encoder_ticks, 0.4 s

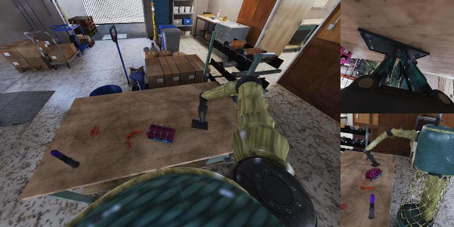R joints 88 54 37 61 -36 -90 -161, 587 -602 794, -63 44 -64, -57 -82 0, 12. Torso joints 766. Base. Head -27 47. Camera 122 -38 1614, 61 -31 -73, -45 -89 0
3054,2666,2472,2747,1633,1020,217,12,766,0,0,2048,1741,2582

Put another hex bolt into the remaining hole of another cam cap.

3055,2667,2471,2748,1633,1019,217,7,766,0,0,2048,1741,2582
